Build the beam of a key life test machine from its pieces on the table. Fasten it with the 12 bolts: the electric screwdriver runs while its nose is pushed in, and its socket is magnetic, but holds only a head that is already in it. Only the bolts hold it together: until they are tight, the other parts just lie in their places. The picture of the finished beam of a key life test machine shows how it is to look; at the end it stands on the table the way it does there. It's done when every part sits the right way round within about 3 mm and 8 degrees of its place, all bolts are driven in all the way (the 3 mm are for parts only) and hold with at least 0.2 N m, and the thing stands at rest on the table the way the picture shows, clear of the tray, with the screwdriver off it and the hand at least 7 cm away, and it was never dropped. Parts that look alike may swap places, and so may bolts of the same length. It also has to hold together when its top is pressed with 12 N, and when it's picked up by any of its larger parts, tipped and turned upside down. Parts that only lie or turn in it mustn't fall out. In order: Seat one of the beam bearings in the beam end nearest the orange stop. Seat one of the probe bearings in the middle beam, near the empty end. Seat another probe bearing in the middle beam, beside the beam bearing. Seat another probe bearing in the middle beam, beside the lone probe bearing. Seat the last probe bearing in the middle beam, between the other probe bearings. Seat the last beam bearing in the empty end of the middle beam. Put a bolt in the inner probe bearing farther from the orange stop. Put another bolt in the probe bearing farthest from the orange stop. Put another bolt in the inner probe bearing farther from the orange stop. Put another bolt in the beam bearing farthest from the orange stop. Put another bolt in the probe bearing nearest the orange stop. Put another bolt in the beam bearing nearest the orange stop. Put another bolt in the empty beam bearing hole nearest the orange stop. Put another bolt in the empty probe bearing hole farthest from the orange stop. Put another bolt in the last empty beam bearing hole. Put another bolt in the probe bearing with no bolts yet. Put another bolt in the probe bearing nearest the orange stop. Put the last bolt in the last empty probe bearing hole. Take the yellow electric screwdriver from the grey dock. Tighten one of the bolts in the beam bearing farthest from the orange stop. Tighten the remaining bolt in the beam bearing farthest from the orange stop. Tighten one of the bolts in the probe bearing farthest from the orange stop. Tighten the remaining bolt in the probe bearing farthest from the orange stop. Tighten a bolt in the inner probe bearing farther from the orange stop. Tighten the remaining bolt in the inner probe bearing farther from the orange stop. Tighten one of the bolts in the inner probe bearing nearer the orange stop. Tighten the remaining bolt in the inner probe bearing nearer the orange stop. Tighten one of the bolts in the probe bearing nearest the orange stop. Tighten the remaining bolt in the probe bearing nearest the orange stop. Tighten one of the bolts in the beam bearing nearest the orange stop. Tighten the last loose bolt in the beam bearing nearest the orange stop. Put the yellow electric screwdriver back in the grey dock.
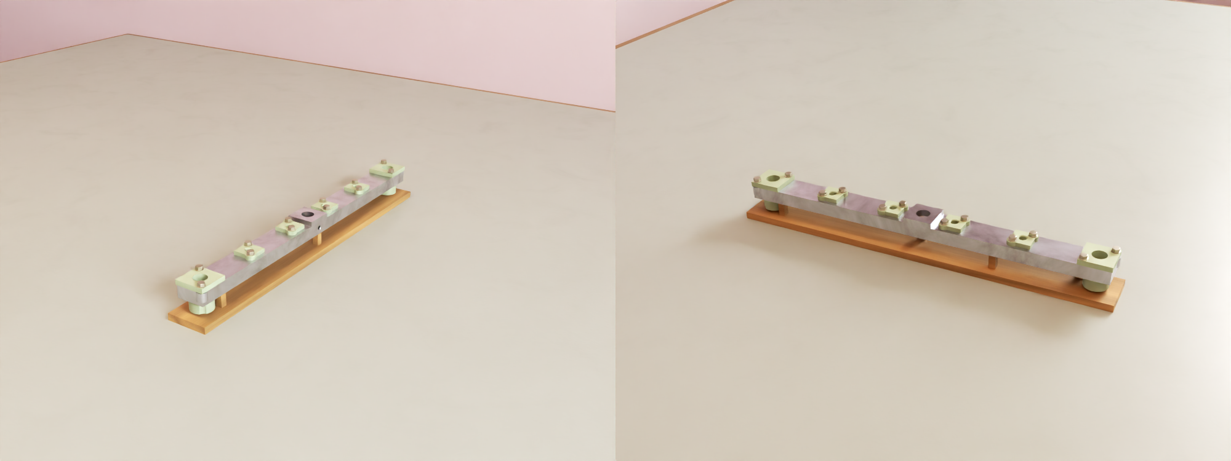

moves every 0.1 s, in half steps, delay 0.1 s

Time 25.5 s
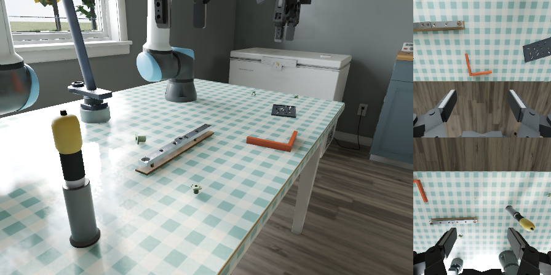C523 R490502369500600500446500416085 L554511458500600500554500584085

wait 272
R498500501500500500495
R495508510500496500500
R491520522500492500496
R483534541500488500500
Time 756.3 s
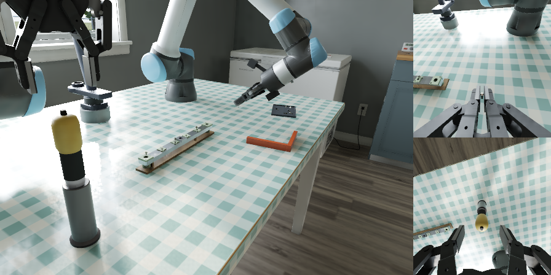C523 R456518337500600500426500433063 L527563484425561528541509591006

L420492432522478543500
L424492432522480538500
L436498439521482537500
L448506450516484530500
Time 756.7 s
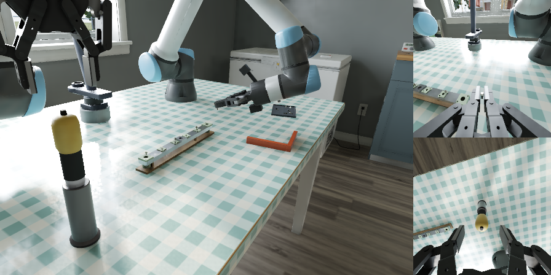C523 R456518337500600500426500433063 L509561470409532524527503596006

L466518469510488524500
L483528485507492515500
L495532496
L500528500
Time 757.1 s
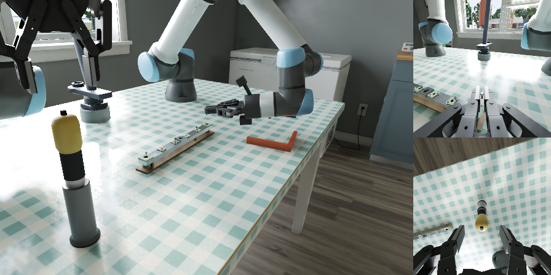C523 R456518337500600501426500433063 L503565464403517520520498598006

L500520500
L500512500500500500500
hold
hold
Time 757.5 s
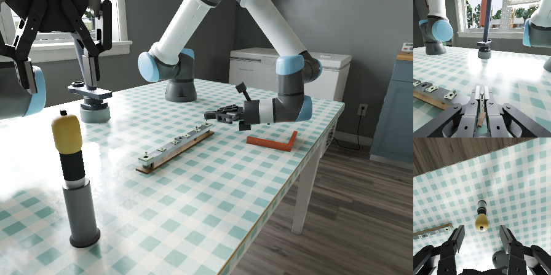C523 R456518337500600501426500433063 L503569464403516519519498598006

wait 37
L500502500
L500504500
L500506500
hold
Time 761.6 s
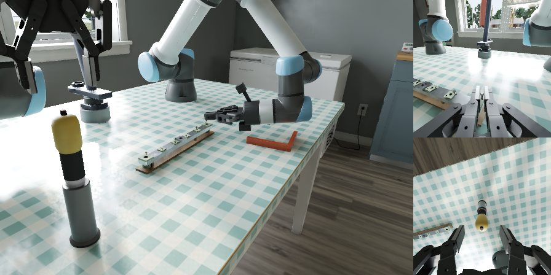C523 R456518337500600501426500433063 L503570464403517519519498598006

L500504500
L500506500
L500506500
L500504500
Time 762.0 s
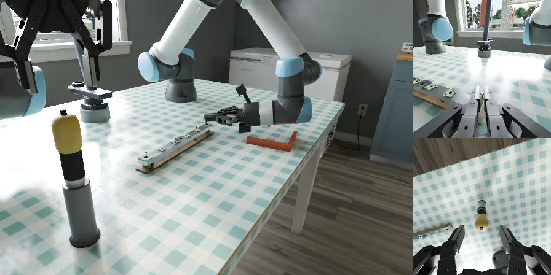C523 R456518337500600501426500433063 L503571464403516519519498598006

L500504500
L500504500
L500504500
hold
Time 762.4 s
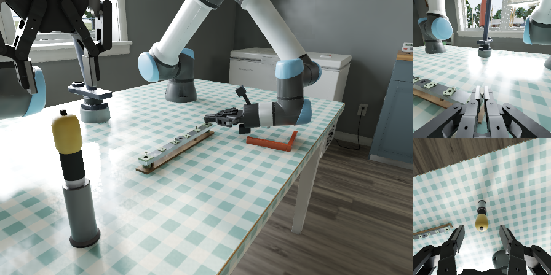C523 R456518337500600501426500433063 L503572464403517519519498598006

L498500501
L498502501
L497504499
L500500500
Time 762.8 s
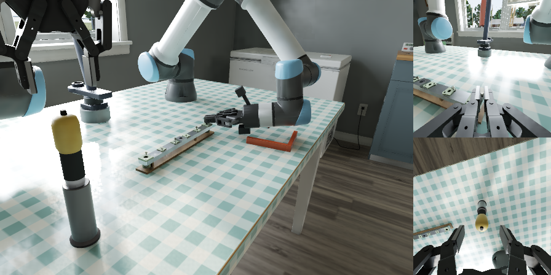C523 R456518337500600501426500433063 L503572464403517519519498598006

hold
hold
hold
hold
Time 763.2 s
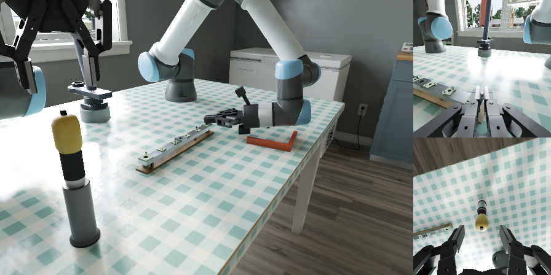C523 R456518337500600501426500433063 L503572464403517519519498598006

hold
hold
hold
hold
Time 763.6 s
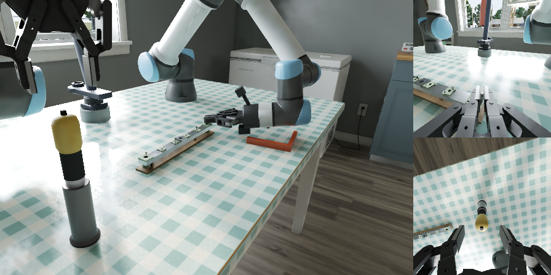C523 R456518337500600501426500433063 L503572464403517519519498598006

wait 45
L502500499
L503500498
L502502499
L499502503
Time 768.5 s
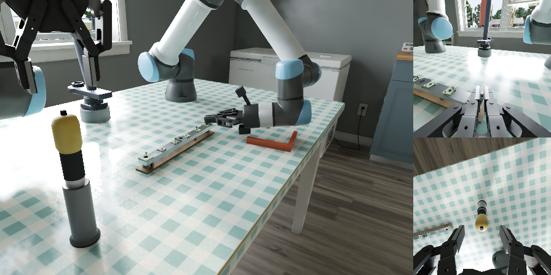C523 R456518337500600501426500433063 L503572464403516519519498598006

hold
L497502502
L497502499
L499502498
